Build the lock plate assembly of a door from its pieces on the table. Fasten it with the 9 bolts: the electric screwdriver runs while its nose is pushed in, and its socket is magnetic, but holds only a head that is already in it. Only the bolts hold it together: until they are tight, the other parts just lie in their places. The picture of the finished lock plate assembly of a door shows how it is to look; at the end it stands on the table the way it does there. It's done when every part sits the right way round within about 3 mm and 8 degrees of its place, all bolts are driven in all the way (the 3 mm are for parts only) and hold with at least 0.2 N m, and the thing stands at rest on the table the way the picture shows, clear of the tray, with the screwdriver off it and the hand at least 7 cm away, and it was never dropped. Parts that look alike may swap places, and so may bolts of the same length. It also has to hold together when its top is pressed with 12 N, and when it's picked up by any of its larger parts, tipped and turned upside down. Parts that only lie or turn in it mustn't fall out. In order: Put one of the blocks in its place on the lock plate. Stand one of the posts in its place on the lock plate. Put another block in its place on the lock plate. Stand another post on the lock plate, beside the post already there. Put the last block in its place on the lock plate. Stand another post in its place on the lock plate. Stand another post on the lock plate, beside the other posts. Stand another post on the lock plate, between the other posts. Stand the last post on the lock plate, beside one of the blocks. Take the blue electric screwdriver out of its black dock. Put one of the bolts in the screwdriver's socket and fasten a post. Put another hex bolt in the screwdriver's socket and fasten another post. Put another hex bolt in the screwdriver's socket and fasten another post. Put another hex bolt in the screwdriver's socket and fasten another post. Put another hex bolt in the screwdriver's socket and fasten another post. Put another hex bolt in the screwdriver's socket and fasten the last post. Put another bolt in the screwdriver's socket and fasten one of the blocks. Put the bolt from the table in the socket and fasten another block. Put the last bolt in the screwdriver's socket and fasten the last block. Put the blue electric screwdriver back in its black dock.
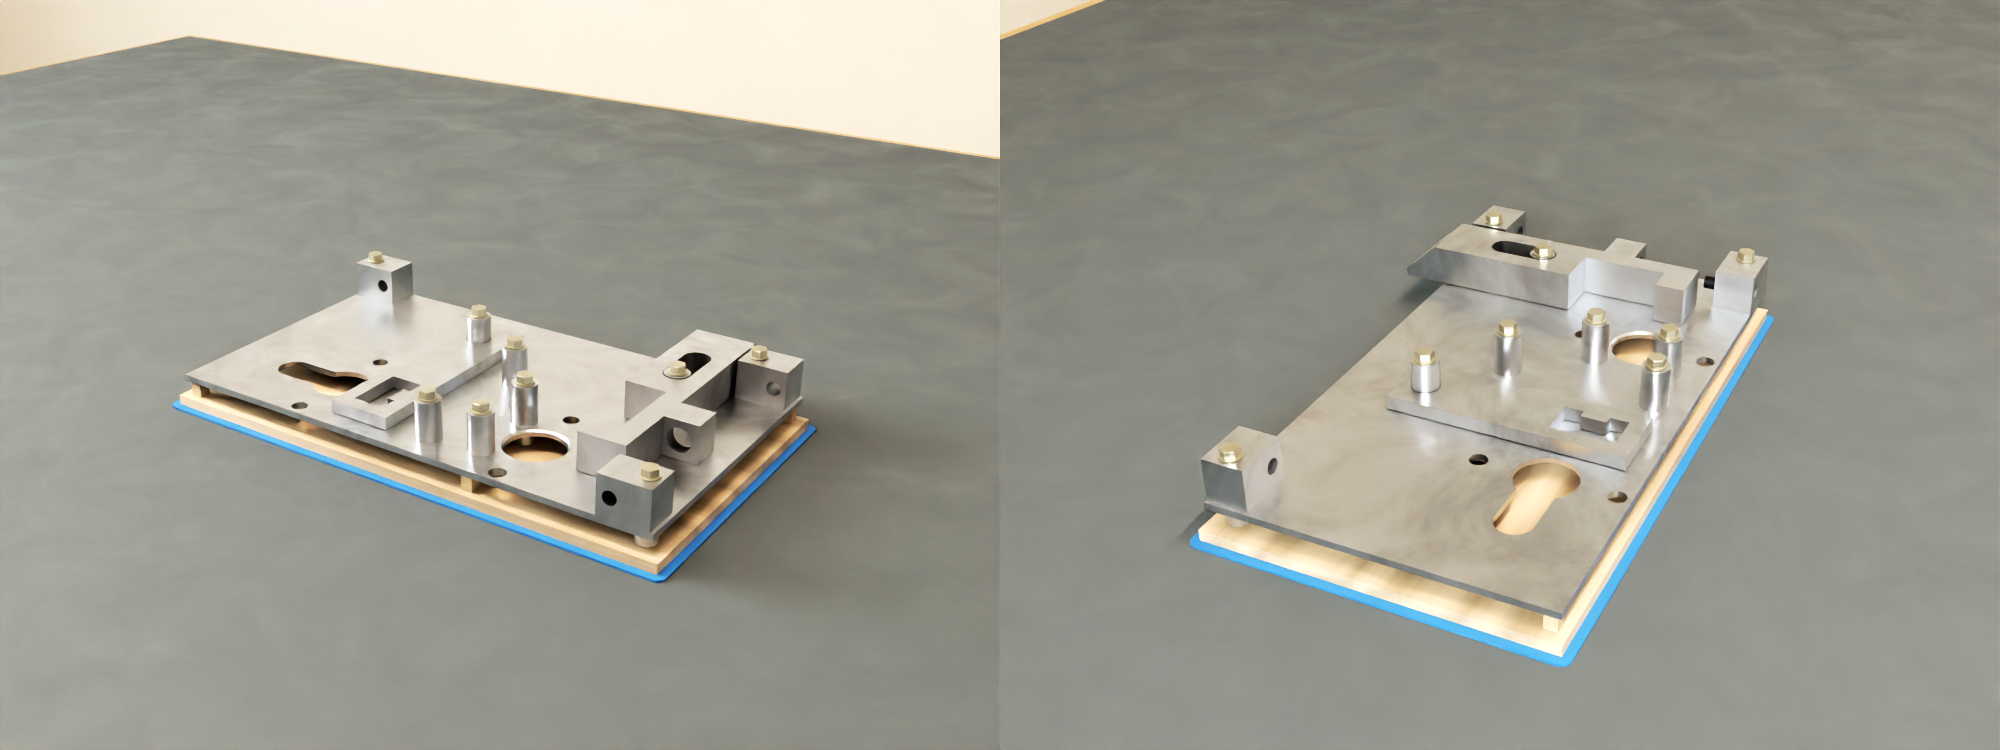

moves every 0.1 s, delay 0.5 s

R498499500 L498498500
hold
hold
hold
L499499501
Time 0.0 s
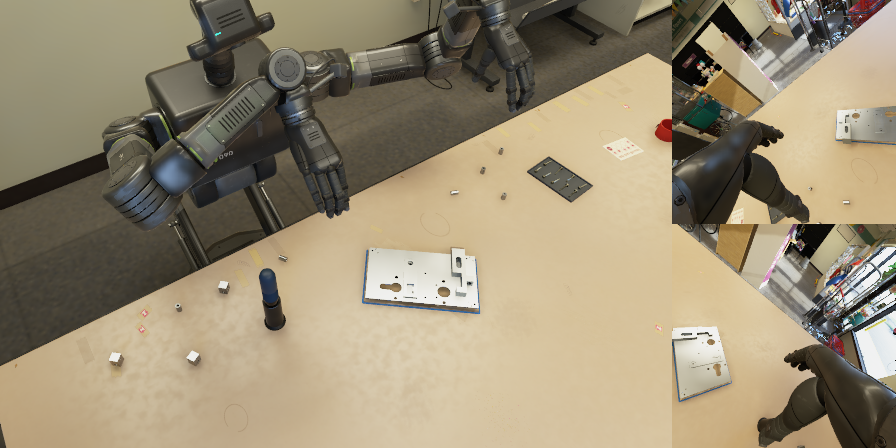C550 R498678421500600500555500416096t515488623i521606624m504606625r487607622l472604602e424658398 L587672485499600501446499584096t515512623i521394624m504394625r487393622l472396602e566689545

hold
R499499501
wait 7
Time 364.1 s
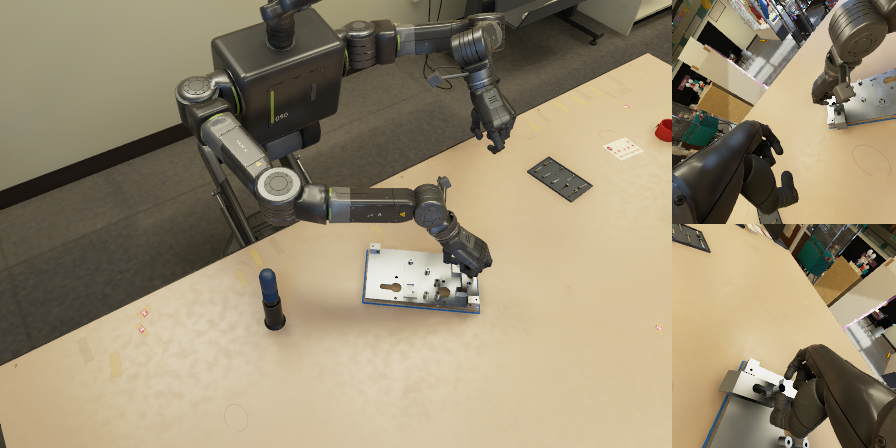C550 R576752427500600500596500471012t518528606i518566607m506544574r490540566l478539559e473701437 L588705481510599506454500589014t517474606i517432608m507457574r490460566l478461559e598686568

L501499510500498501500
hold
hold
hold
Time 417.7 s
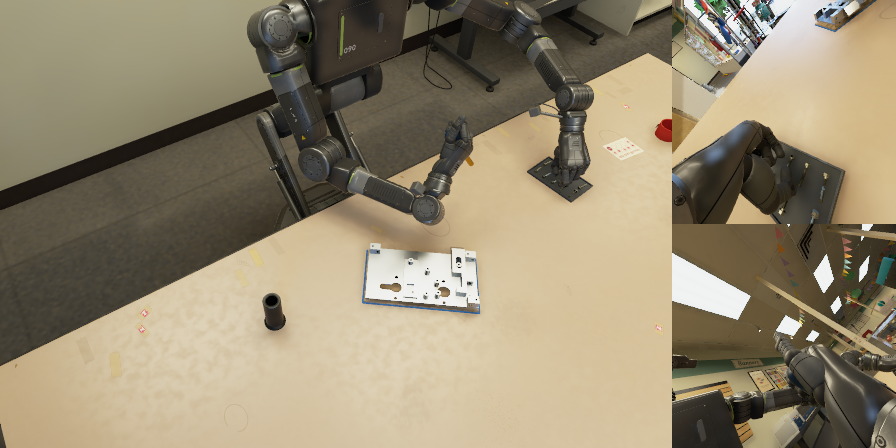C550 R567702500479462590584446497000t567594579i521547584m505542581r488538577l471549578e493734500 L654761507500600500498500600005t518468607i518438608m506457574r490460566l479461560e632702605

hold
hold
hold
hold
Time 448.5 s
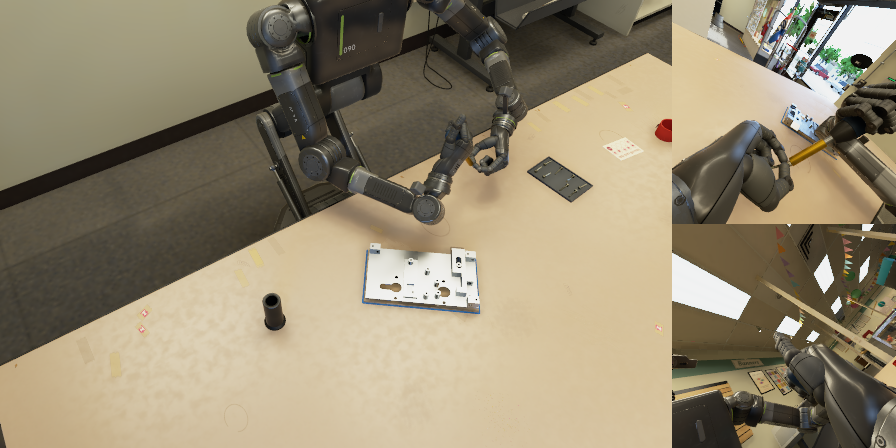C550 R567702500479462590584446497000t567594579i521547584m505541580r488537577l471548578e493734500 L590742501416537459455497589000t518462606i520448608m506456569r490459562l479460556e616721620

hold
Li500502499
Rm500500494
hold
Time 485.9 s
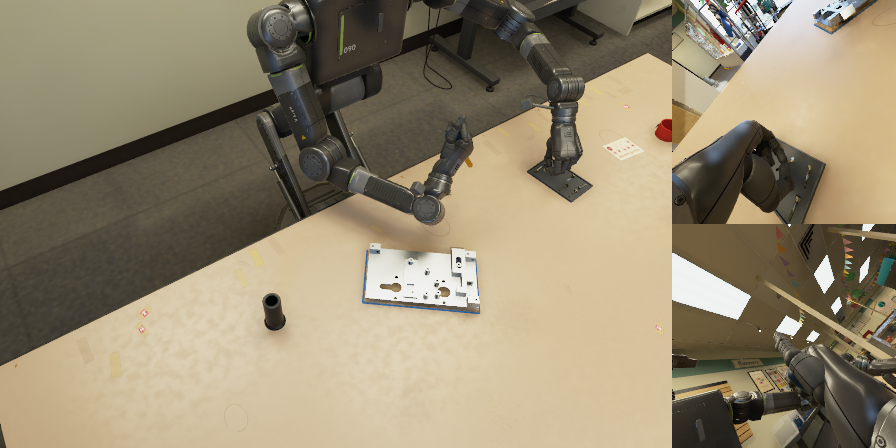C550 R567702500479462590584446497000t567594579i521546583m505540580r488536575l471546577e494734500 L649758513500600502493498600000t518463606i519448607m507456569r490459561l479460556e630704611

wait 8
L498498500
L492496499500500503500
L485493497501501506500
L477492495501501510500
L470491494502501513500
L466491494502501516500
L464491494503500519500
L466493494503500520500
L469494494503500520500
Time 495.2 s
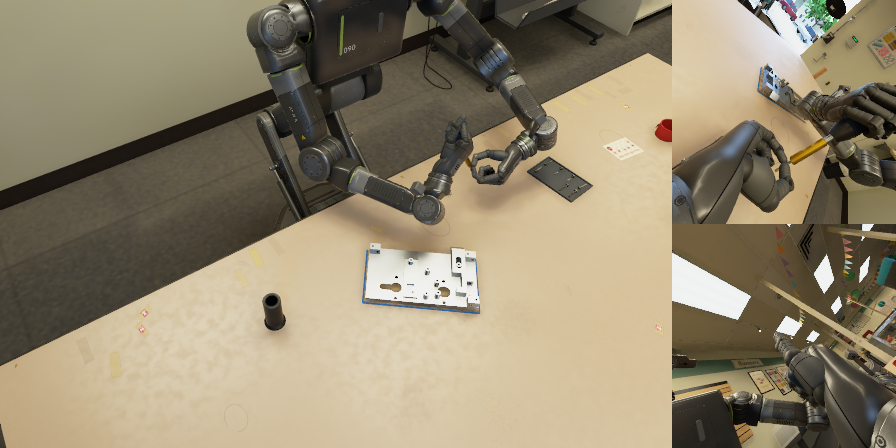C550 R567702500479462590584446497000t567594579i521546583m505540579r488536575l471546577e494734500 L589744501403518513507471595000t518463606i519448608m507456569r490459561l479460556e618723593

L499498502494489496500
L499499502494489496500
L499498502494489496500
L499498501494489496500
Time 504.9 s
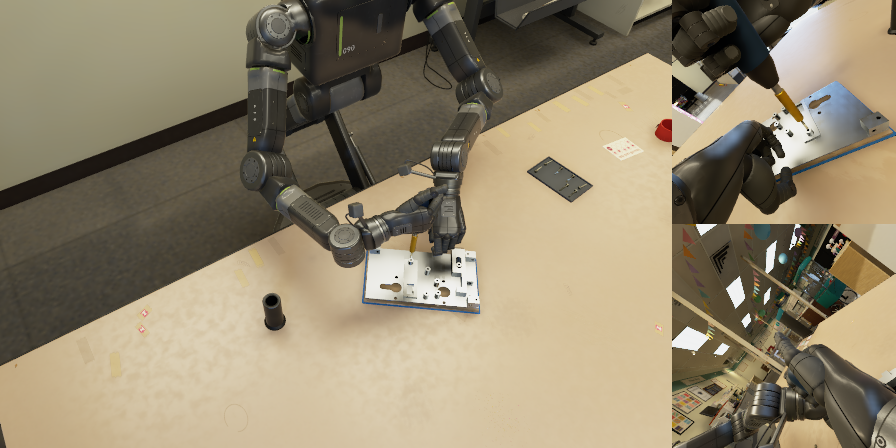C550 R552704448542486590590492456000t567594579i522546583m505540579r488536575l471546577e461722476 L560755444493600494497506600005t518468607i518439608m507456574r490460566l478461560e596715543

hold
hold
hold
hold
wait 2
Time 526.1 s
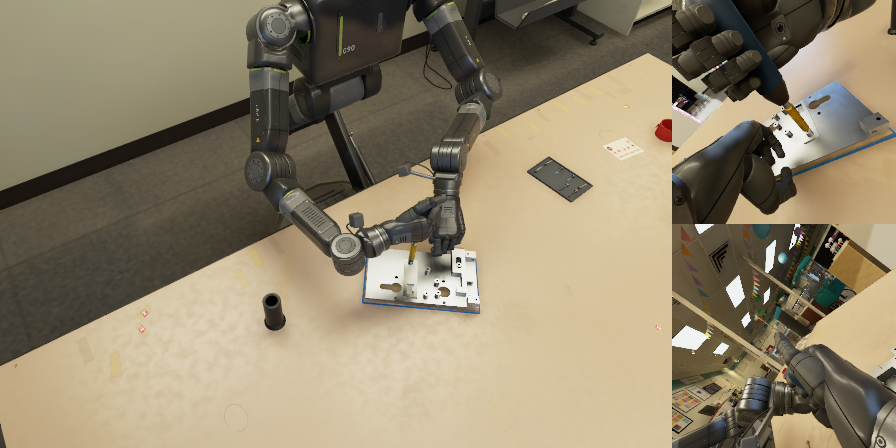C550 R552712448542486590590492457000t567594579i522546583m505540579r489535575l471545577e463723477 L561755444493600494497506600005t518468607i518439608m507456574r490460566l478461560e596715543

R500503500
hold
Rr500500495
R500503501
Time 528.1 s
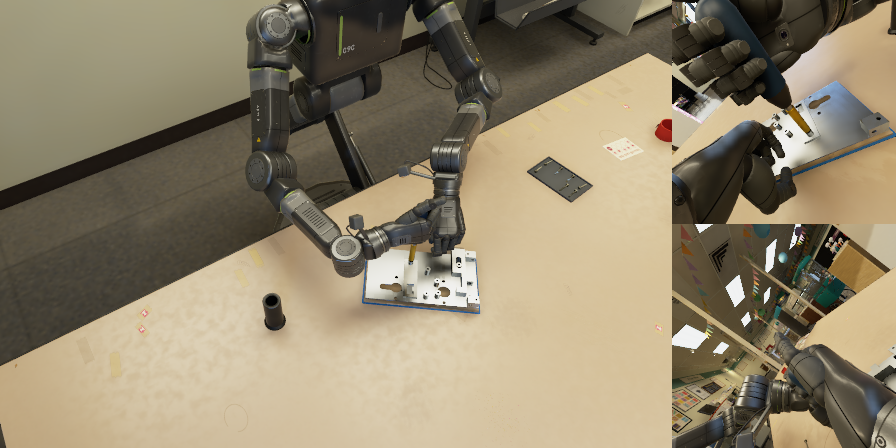C550 R552713448542487590590491457000t568594579i522546583m505540579r489535575l471545577e464723478 L561755444493600494497506600005t518468607i518439608m507456574r490460566l478461560e596715543

R500503501
hold
hold
hold
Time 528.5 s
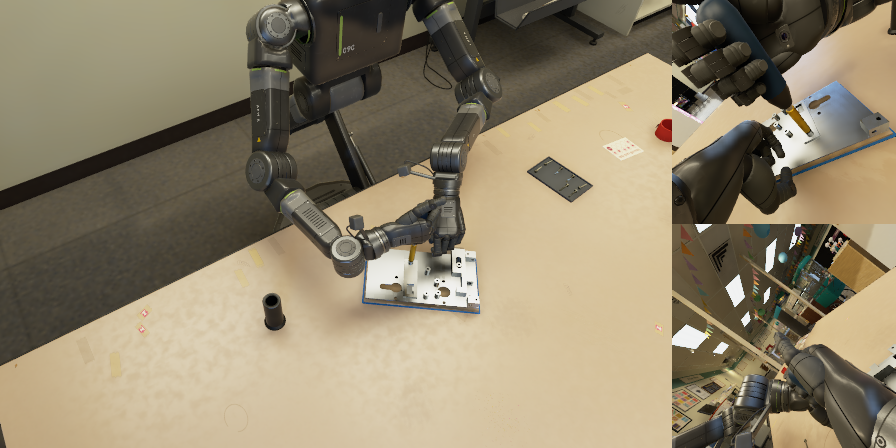C550 R552713448542487590590491457000t568594579i522546583m505540579r489535575l471545577e464723477 L561755444493600494497506600005t518468607i518439608m507456574r490460566l478461560e596715543

R500503500
hold
hold
hold
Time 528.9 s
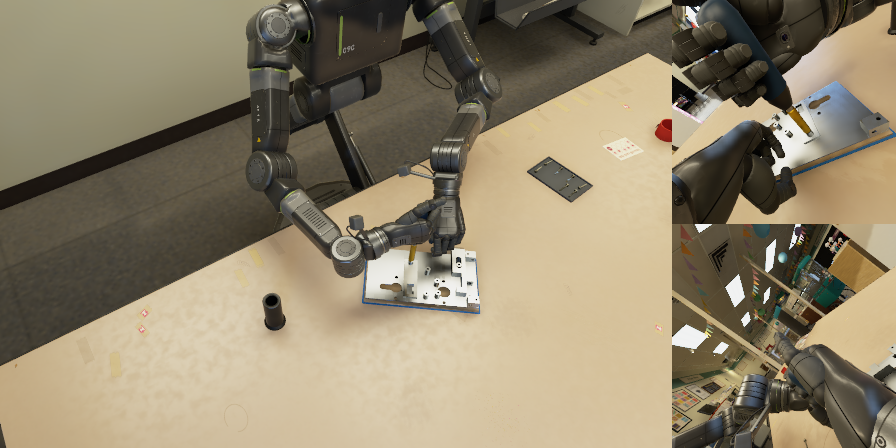C550 R552714448542487590590491457000t568594579i522546583m505540579r489535575l471545577e464723478 L561755444493600494497506600005t518468607i518439608m507456574r490460566l478461560e596715543

hold
R500503500i500499495m501500494r500500495l500499498
hold
hold
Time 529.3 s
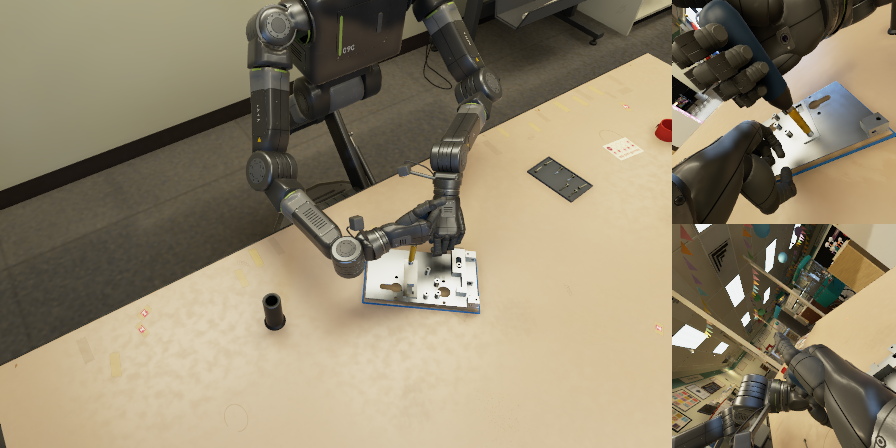C550 R552714448542487590590492457000t568594579i522546583m505540579r489535575l471545577e464723478 L561755444493600494497506600005t518468607i518439608m507456574r490460566l478461560e596715543

Re537520524
R499501500
R500502501l500499497
R500497501
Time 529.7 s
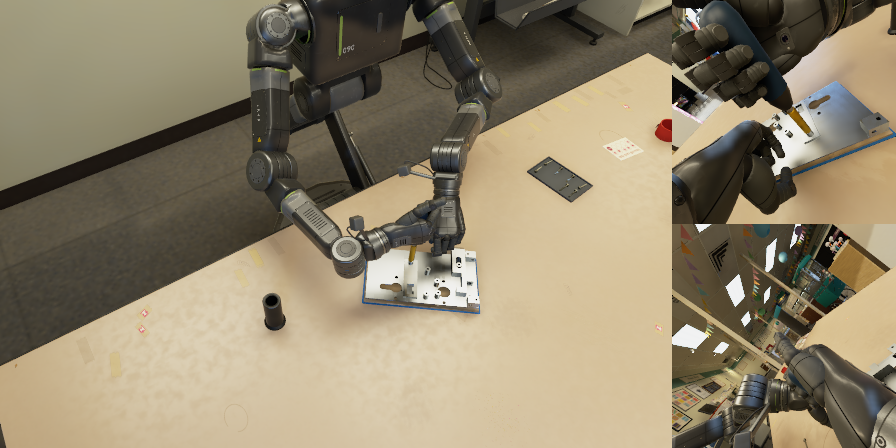C550 R553714448542487590590491457000t568594579i522545583m505539579r489535575l471544577e465723478 L561755444493600494497506600005t518468607i518439608m507456574r490460566l478461560e596715543

R499494500i500499494m500501493r500500495
R499492500
R499490500l500499497
R499488501
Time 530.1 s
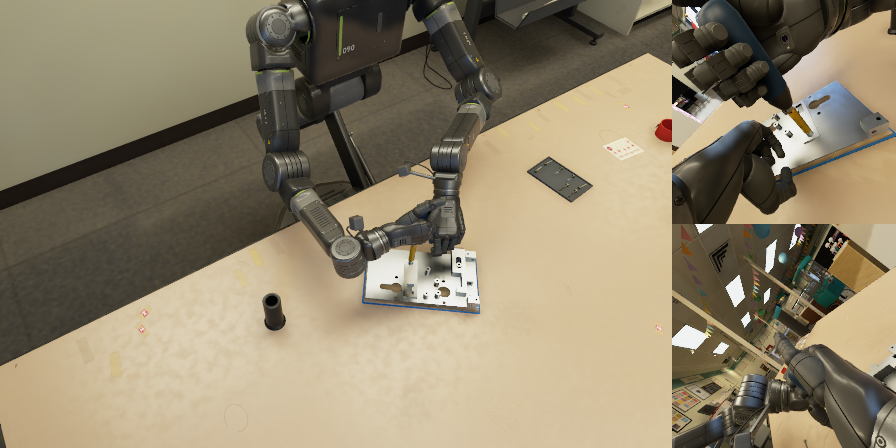C550 R553714448542486590590492457000t568594579i521544583m505538578r489534574l472544576e474729484 L561755444493600494497506600005t518468607i518439608m507456574r490460566l478461560e596715543

R500492502
Rr500500495
hold
hold
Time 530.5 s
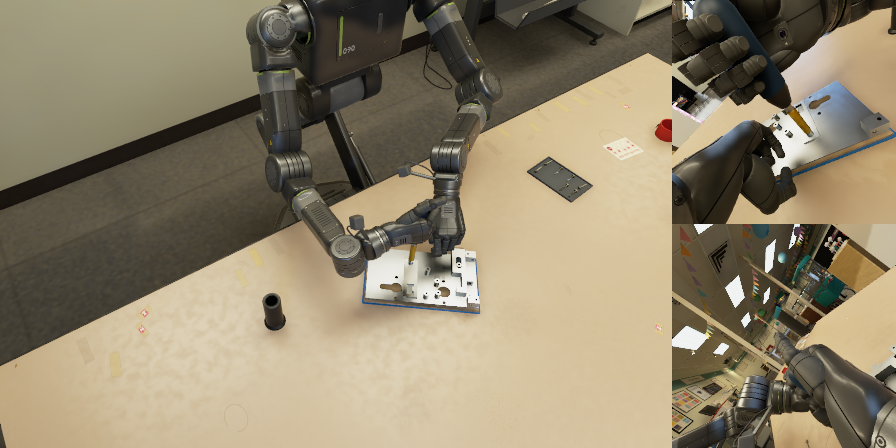C550 R552712447542485590590492457000t568594579i521544582m505538578r489534574l472543576e474728483 L561755444493600494497505600005t518468607i518439608m507456574r490460566l478461560e596715543

hold
hold
hold
hold
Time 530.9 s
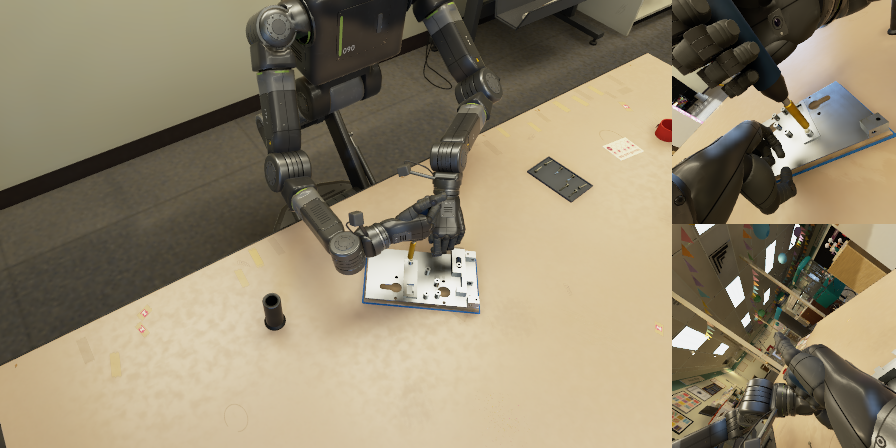C550 R552710448542486590590492456000t568594579i521544582m505538578r489534574l472543576e473728483 L561755444493600494497506600005t518468607i518439608m507456574r490460566l478461560e596715543

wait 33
R501495505 L504498505
R502490510500499499500 L511496510
R504485516500497497500 L519495516
R506481522500496495500 L525495521500499500500
R507478528501495493500 L530494526
R507476534502493490500e504508511 L534493531501499500500
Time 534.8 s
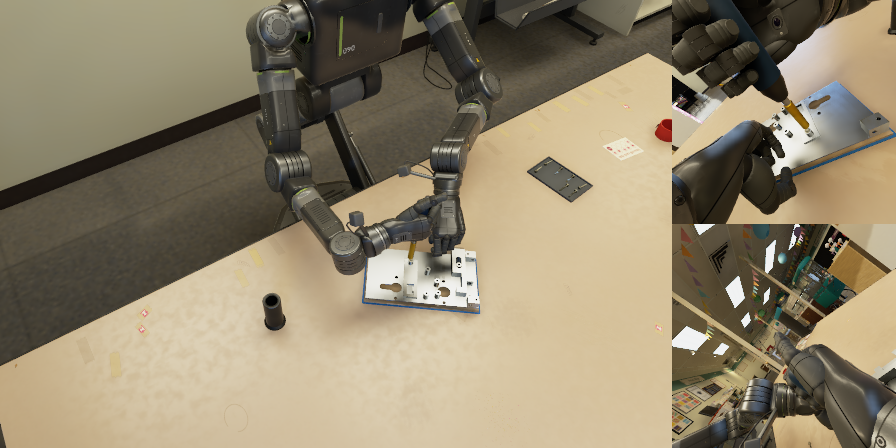C550 R552710448542486590590492456000t568594579i521544582m505538578r489534574l472543576e473728483 L561755444493600494497506600005t518468607i518439608m507456574r490460566l478461560e596715543

R506478536503491488500e503507509 L537493535502499499500
R504482534504489487500e504504507 L539493536e530494535
R503488530504489487500e509503507 L540494536501499500500
R503492526504489487500r500500494 L540494536501499500500
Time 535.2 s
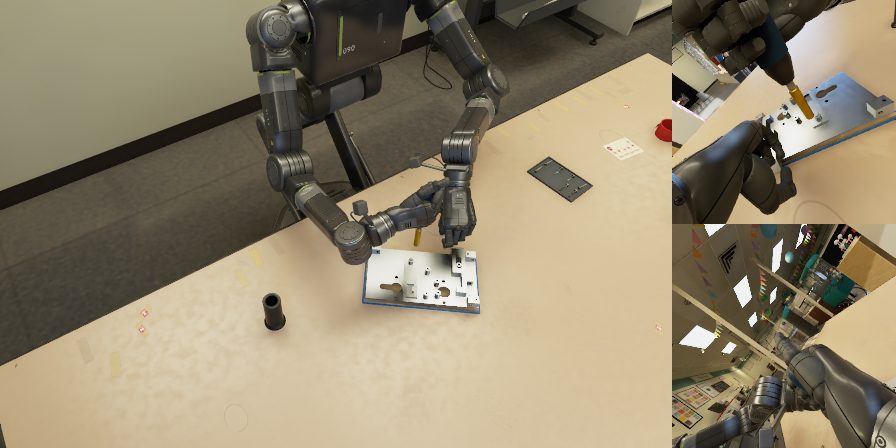C550 R554703456536482591591486461000t568594579i521544582m505538578r489534573l472543576e475731487 L571753452494600494496506600005t518468607i518439608m507456574r490460566l478461560e605716552

R503496525505488487500 L540495536502498500500
R503498523505487487500 L539495535502498499500
R506502524505487487500 L539495535502498499500
R510505526505487487500 L539495534e518483537
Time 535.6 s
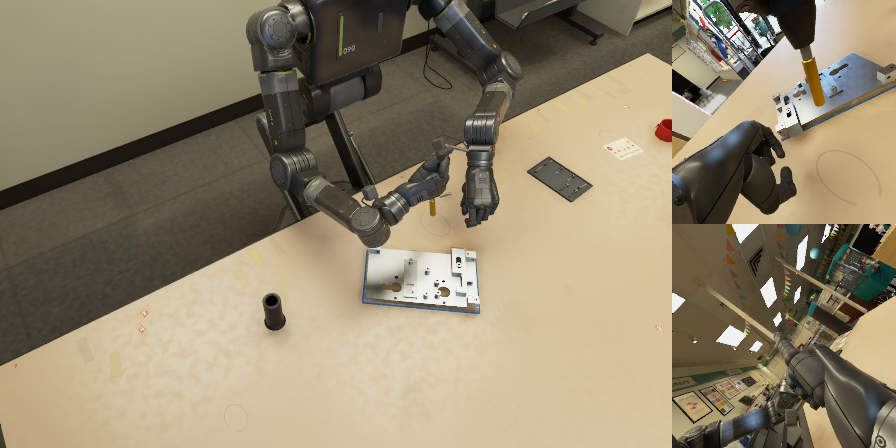C550 R556695470519472594592471473000t568594579i521544582m505538578r489534573l472543576e477734491 L587750467495600495494504600005t518468607i518439608m507456574r490460566l478461560e618714566

R513507529505489489500e523498511 L539495533502498499500
R516508531504491491500e516497507 L540496534502498499500
R516508530502493494500e510498503 L539498535502498499500
R514505527501496497500e506499502 L538498535502497499500
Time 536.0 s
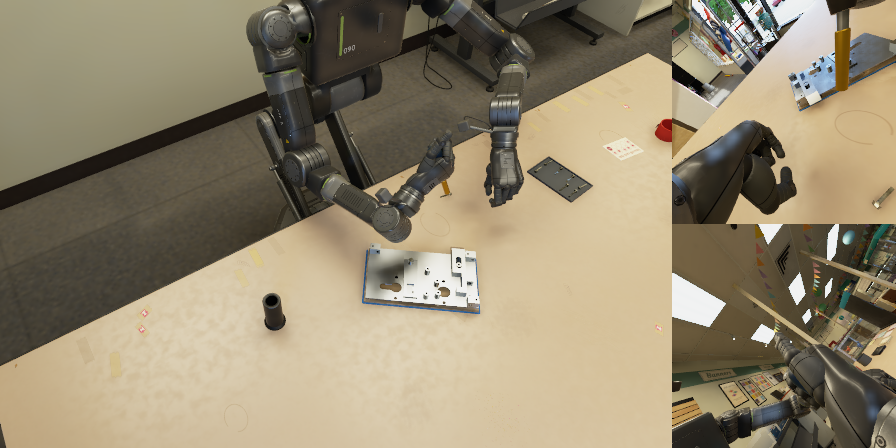C550 R557694480496463593589456486000t568594579i521544582m505538578r489533573l472543576e487735496 L604749482496600497492502600005t518468607i518439608m507456574r490460566l478461560e626710583

R512503523e502499501 L538500535503497499500
R509502518499500499500e500499499 L539501534503497499500
R505501511499500499500 L537505532502497499500
R501500505e499499498 L531509528502497499500
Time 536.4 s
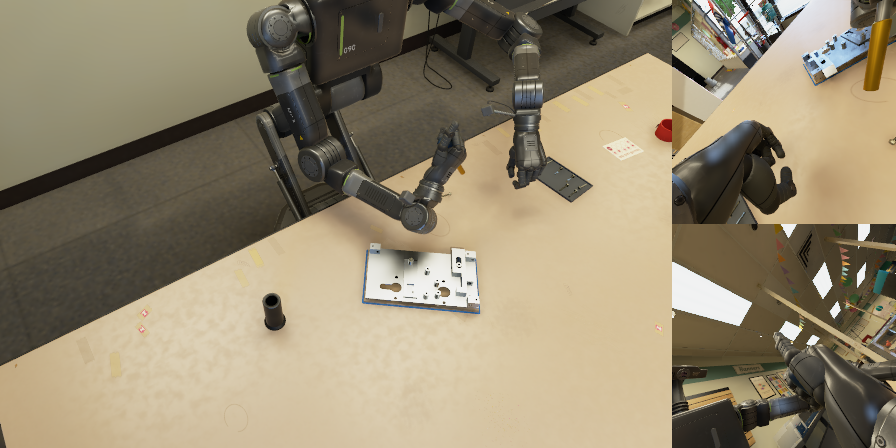C550 R563698492478459588583445495000t568594579i521544582m505538578r489533573l472543576e494734500 L621748496497600500489500599005t518468607i518439608m507456574r490460566l478461560e632703598

L523515522502498499500
L515520516502498499500
L507522509
L502519504
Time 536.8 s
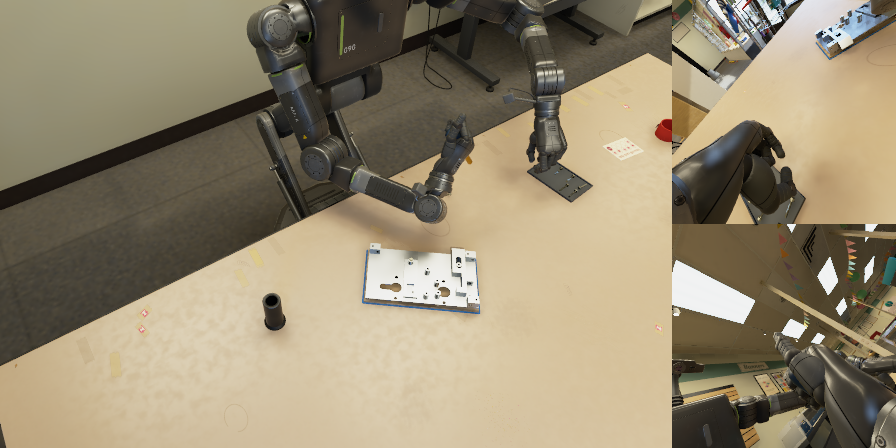C550 R567700500476459588583444496000t568594579i521544582m505538578r489533573l472543576e495734500 L638749511498600503484497599005t518468607i518439608m507456574r490460566l478461560e634696611

L498513501
hold
R498498500500500499500
L499498500
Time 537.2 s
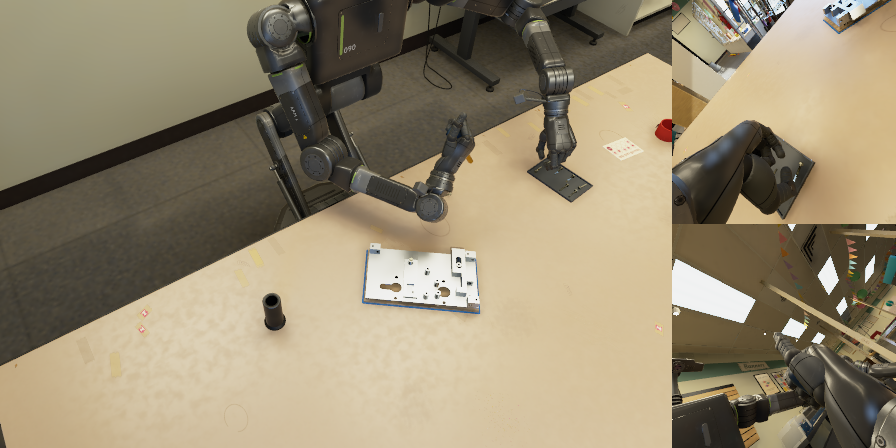C550 R567700500476459588583444496000t568594579i521544582m505538578r489533573l472543576e494734500 L646757518499600505482495598005t518468607i518439608m507456574r490460566l478461560e633695616

hold
hold
hold
hold
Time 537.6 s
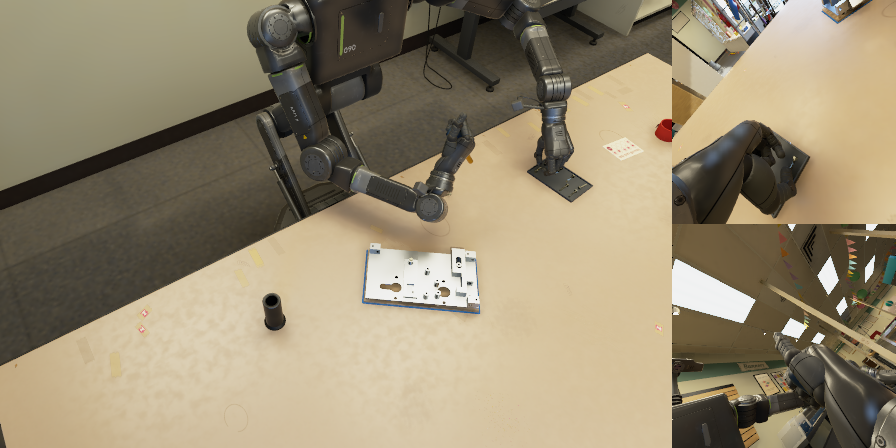C550 R567700500476459588583444496000t568594579i521544582m505538578r489533573l472543576e494734500 L645761518499600505482495598005t518468607i518439608m507456574r490460566l478461560e633696615

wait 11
L498499501500499500500
L497502502501496500500
L496505503501493500500
L496506502500495500500
L498505501
L499504501
L499504501
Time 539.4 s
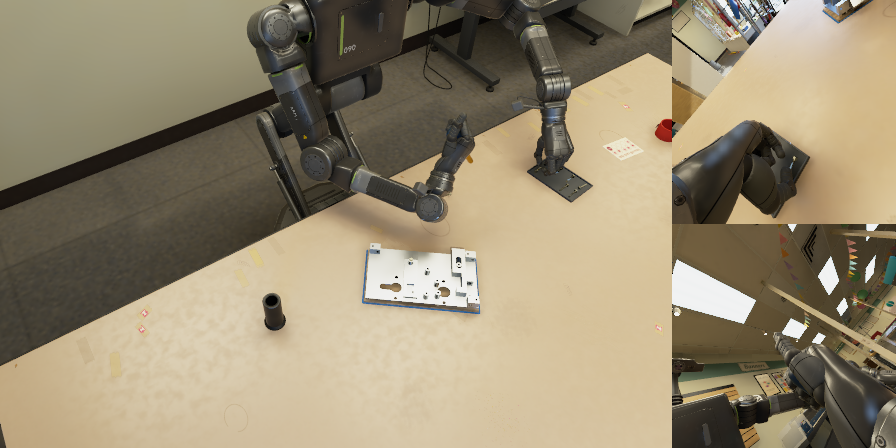C550 R567700500476459588583444496000t568594579i521544582m505538578r489533573l472543576e494734500 L645761518499600506479494598005t518468607i518439608m507456574r490460566l478461560e633696615

hold
L498502501
L498501501
Lt500498501i500503500
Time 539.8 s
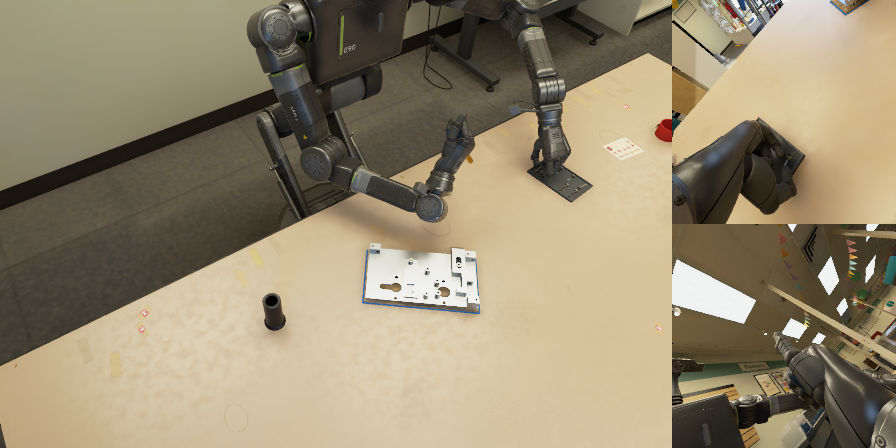C550 R567700500476459588583444496000t568594579i521544582m505538578r489533573l472543576e494734500 L645764519498600505475494597005t518468606i518439608m507456574r490460566l478461560e632698616

L499500500t500496501i500505500
hold
Li501505500
Lt500498501i501505500
Li501505500
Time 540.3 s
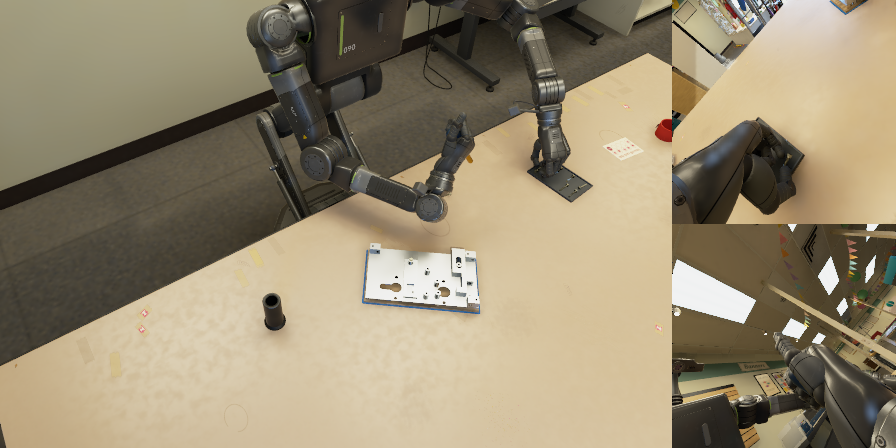C550 R567700500476459588583444496000t568594579i521544582m505538578r489533573l472543576e494734500 L645764519498600506475494597005t518467605i518439608m507456574r490460566l478461560e632698616

Lt500498500
Lt500501500i500501500
L498500501t500499498i500502498m500500499r500500499l501500499
Lt500499499m500500497r500500497l501500497
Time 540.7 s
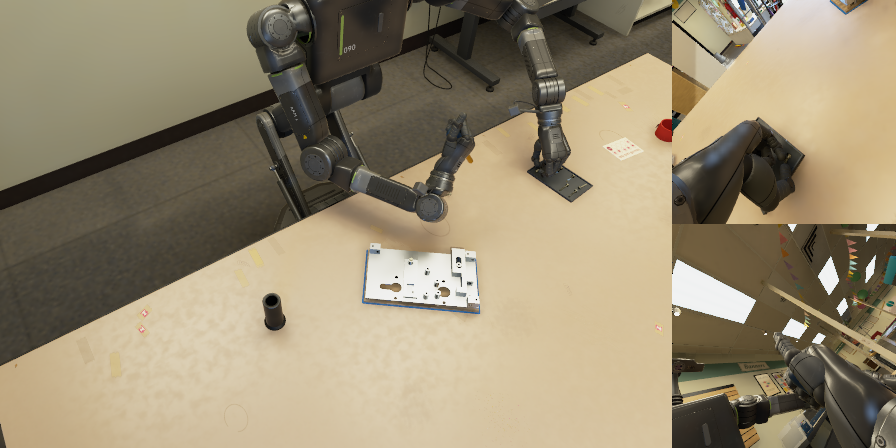C550 R567700500476459588583444496000t568594579i521544582m505538578r489533573l472543576e494734500 L645764519498600506475494597000t518463606i519445608m507456574r490460566l478461560e632698616

Lt500498499i500503499
Lm500500497r500500497
L499500501m500500497r500499498l500499498
Lr500499498
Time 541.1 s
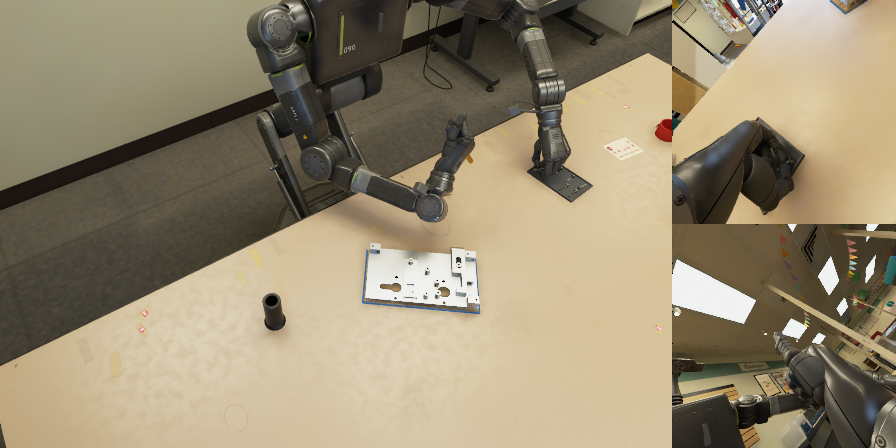C550 R567700500476459588583444496000t568594579i521544582m505538578r489533573l472543576e494734500 L645764519498600506475494597000t518462606i519448608m507456574r490460566l478461560e632698616

hold
hold
Ll500500499
Le491518502
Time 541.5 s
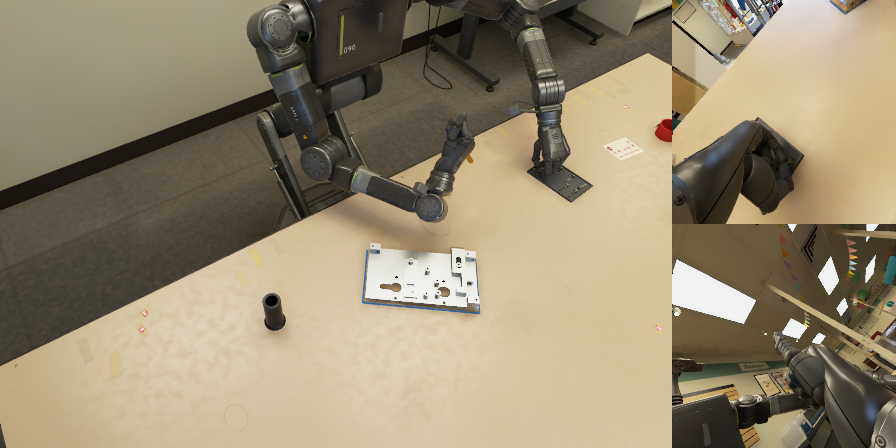C550 R567700500476459588583444496000t568594579i521544582m505538578r489533573l472543576e494734500 L644764519498600506475494597000t517463606i519448608m507456570r490460562l479461557e632698616

hold
L499499501i500501499
L499497500t501499500l500500501
L499495499
L499492500m499500501
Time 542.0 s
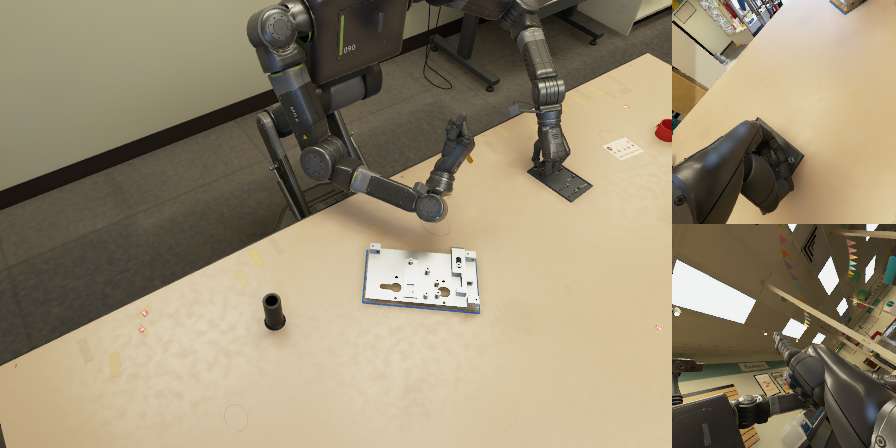C550 R567700500476459588583444496000t568594579i521544582m505538578r489533573l472543576e494734500 L645764519499600506475494597000t517463606i519448608m507456568r490459561l479460555e631700616

L499490500t500498500
L499489500r500500501
L499488500
L499488500
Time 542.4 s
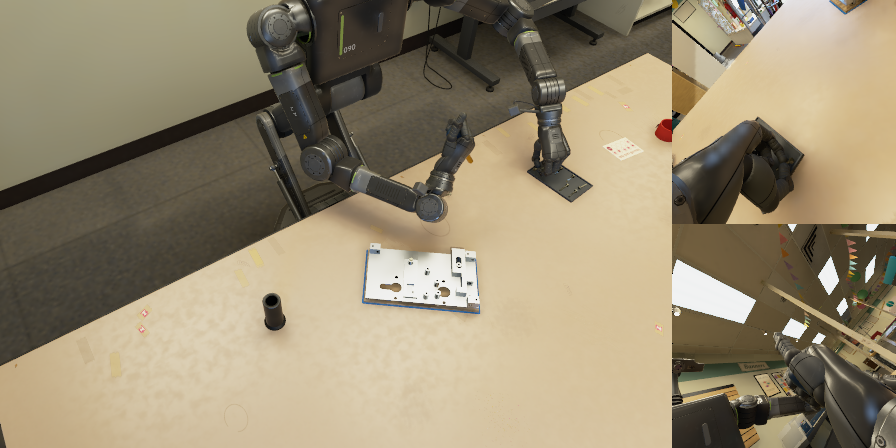C550 R567700500476459588583444496000t568594579i521544582m505538578r489533573l472543576e494734500 L644764519498600506475494597000t517462606i519448608m507456568r490459561l479460555e630702616

L499492500i501502498
L499496500
hold
Li500502499
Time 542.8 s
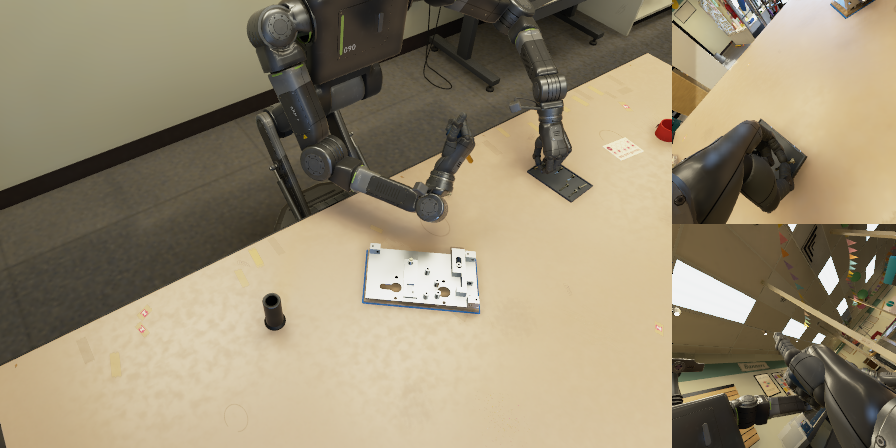C550 R567700500476459588583444496000t568594579i521544582m505538578r489533573l472543576e494734500 L645760519498600506475494597000t518462606i519448608m506456569r490459561l478460556e631700617

hold
hold
hold
hold
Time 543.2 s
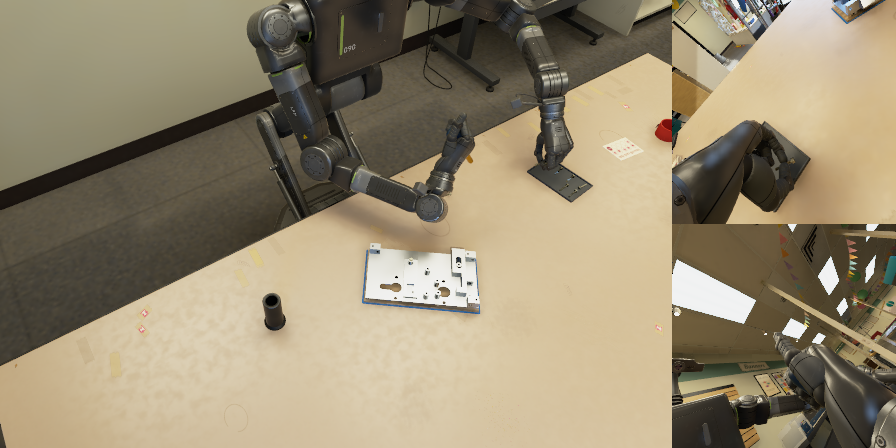C550 R567700500476459588583444496000t568594579i521544582m505538578r489533573l472543576e494734500 L645758519498600506475494597000t518462606i520448608m506456569r490459562l478460556e631700617

hold
hold
hold
hold
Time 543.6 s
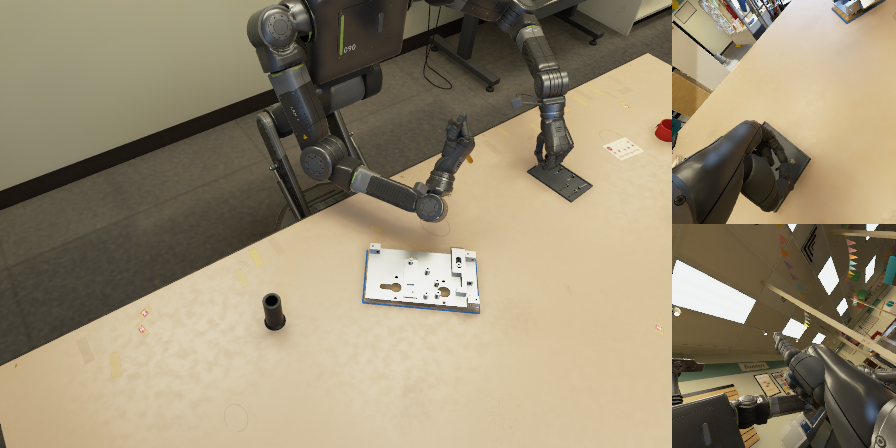C550 R567700500476459588583444496000t568594579i521544582m505538578r489533573l472543576e494734500 L645758519498600506475494597000t518462606i519448608m506456569r490459562l478460556e631700617

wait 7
R499498501500501500500 L496498500500500501500
R501498501502504501500 L491496499499499503500
R501498501503507502500 L484493497499499506500
R501498501504508503500 L478490495498498509500
R501497500504508503500 L473488493497497512500
R502497500504508503500 L469489492497497515500
R502497500504508503500 L467491491496497517500
R502497500504508503500 L469493492496496517500
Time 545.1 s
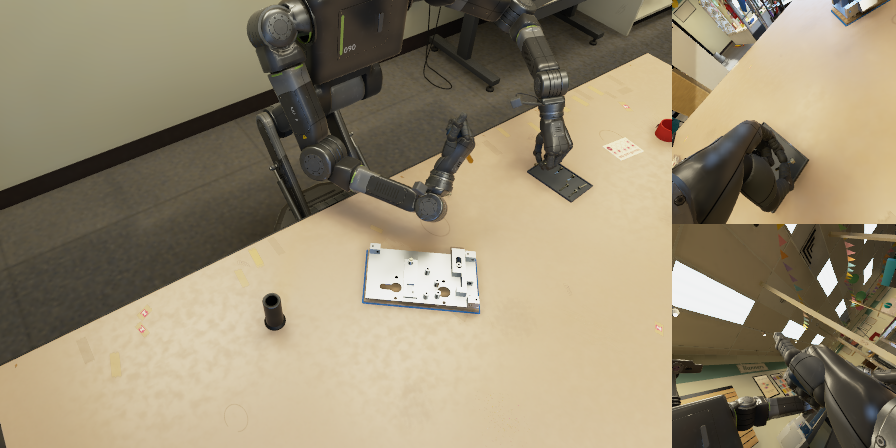C550 R568700500480456588583445492000t568594579i521544582m505538578r489533573l472543576e493735502 L642757518495600505474494596000t518462606i519448608m506456569r490459562l478460556e631700617

R501497500504508503500 L472494493495496517500
R501497500504508503500 L474495494495496517500t500498499
R501498500504507502500 L476496495495496518500
R500498500502504501500 L478496494495496518500
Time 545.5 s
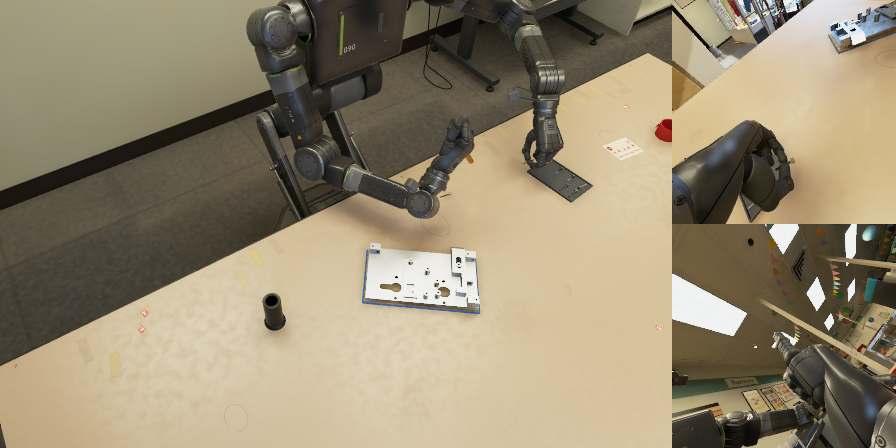C550 R570699500492451587584450479000t568594579i521544582m505538578r489533573l472543576e489739506 L630753515476597501472493596000t518462606i519448608m506456569r490459562l478460556e630701616

L479498494495496517500
L479498495494496517500
L480498495494496517500
L481498496494496517500
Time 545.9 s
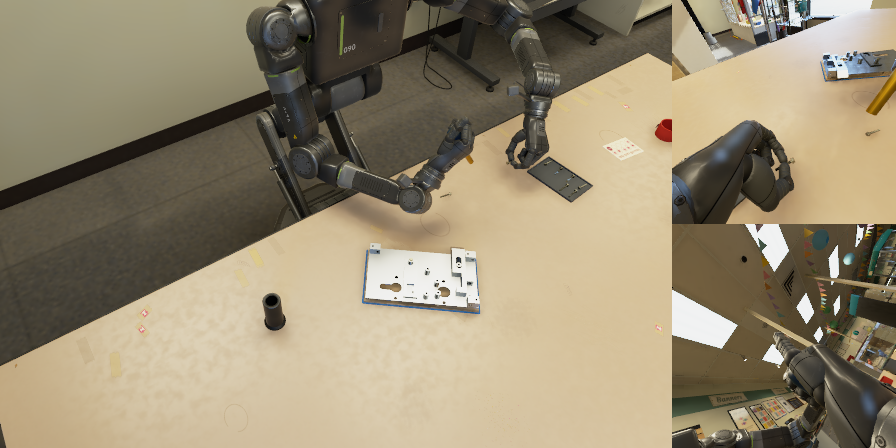C550 R572698499505445584583456466000t568594579i521544582m505538578r489533573l472543576e485742511 L618751512453588492468492594000t518462606i519448608m506456569r490459562l478460556e629704617

L482498496494496517500
L484498497494496517500
L484498496494495517500
L485499496494495517500
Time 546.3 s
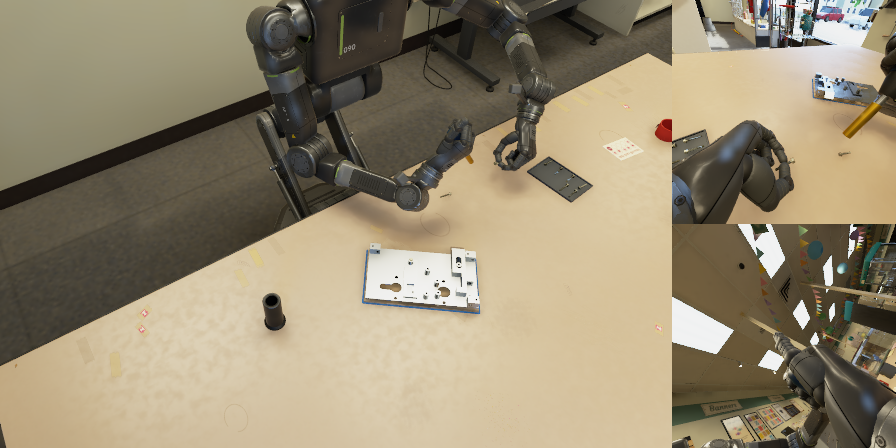C550 R572698499507444583583457464000t568594579i521544582m505538578r489533573l472543576e485742511 L609750509433572482465491593000t518462606i519448608m506456569r490459562l478460556e626709618

L486500496494496517500
L487500497493496516500e482519502
L488499497494496514500
L490499497495496512500
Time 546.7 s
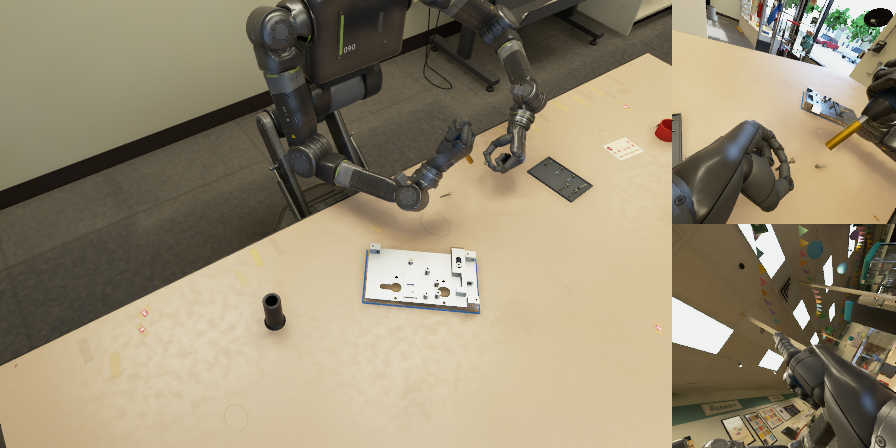C550 R572698499507444583583457464000t568594579i521544582m505538578r489533573l472543576e485742511 L601748507419552473462489592000t518462606i519448608m506456569r490459562l478460556e621715620

L491496497496497509500
L491494496
L492492496
hold
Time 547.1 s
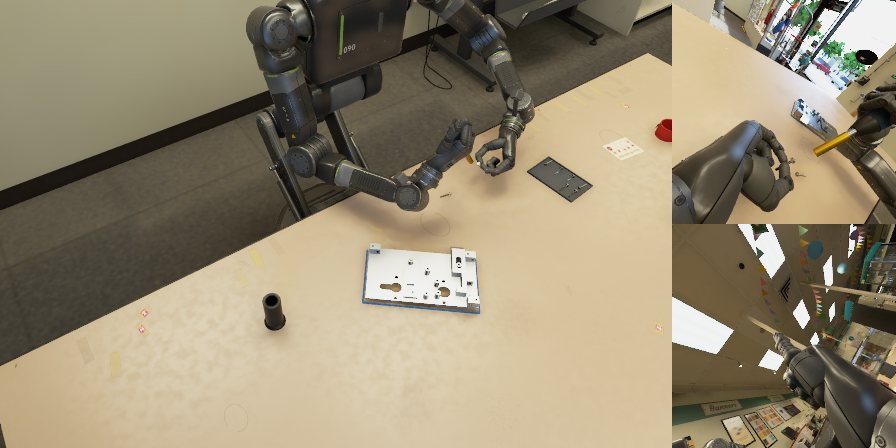C550 R572698499507444583583457464000t568594579i521544582m505538578r489533573l472543576e485742511 L596748506412531465459488591000t518462606i519448608m506456569r490459562l478460556e615721621

L498498499
hold
hold
hold
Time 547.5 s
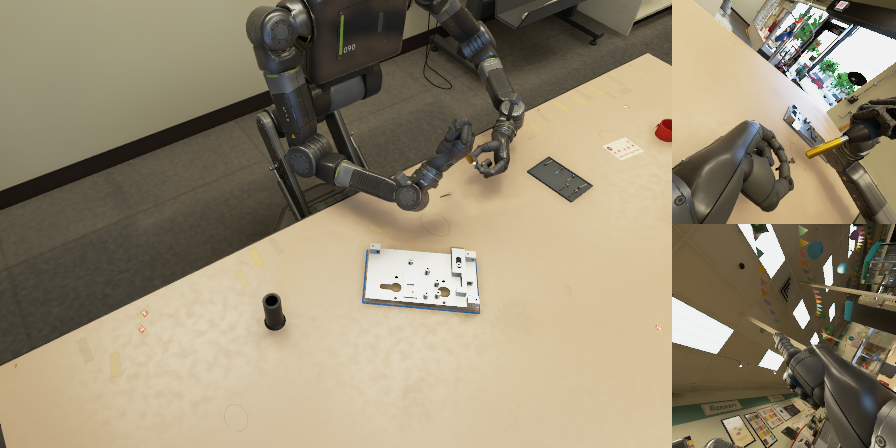C550 R572698499507444583583457464000t568594579i521544582m505538578r489533573l472543576e485742511 L592746504410517459457488589000t518462606i519448608m506456569r490459562l478460556e610726621

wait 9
Li500502500
hold
hold
Li500502499
hold
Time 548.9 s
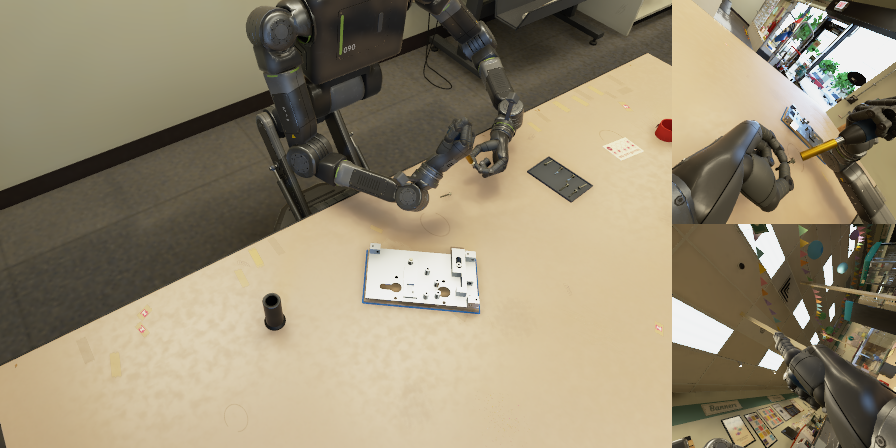C550 R572698499507444583583457464000t568594579i521544582m505538578r489533573l472543576e485742511 L592745503410517459457488589000t518462606i519448608m506456569r490459562l478460556e610726621

hold
hold
hold
hold
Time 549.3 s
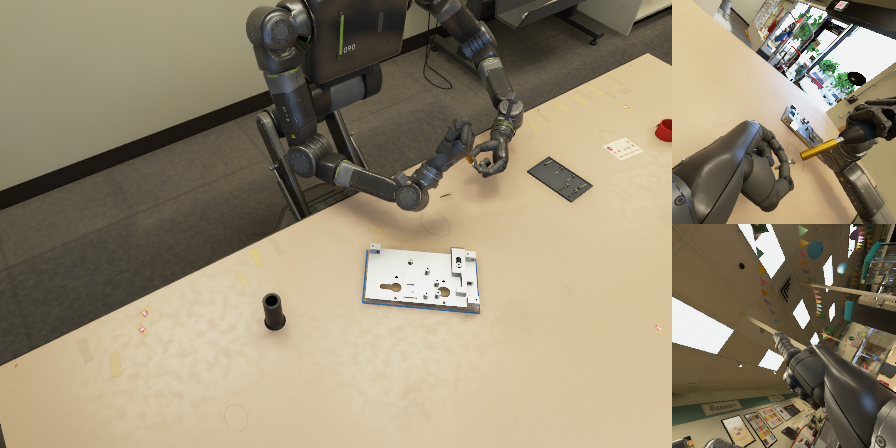C550 R572698499507444583583457464000t568594579i521544582m505538578r489533573l472543576e485742511 L592745503410517459457488589000t517462606i519448609m506456569r490459562l478460556e610726621

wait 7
L498498499
L498496498
L497495498499501499500
L498494497499501498500
L498494497
L498495499
L498497500499500500500
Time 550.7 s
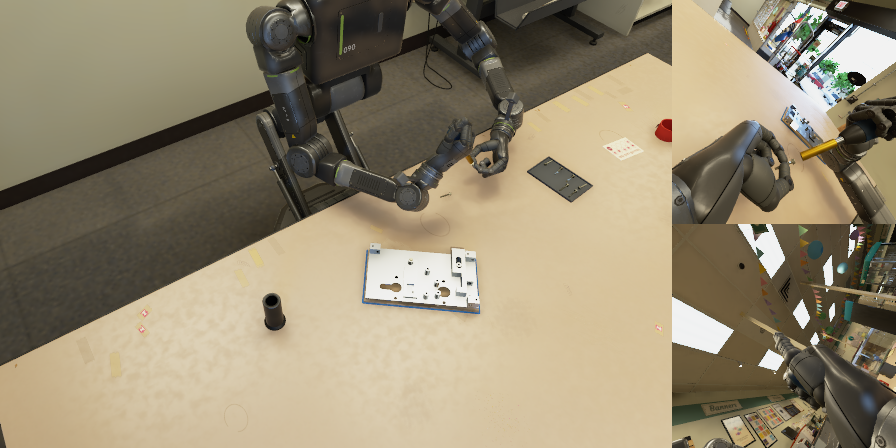C550 R572698499507444583583457464000t568594579i521544582m505538578r489533573l472543576e485742511 L592745503410517459457488589000t517462606i519448609m506456569r490459562l478460556e611726620

L498498499
Li500503498
L498498499
L498498499
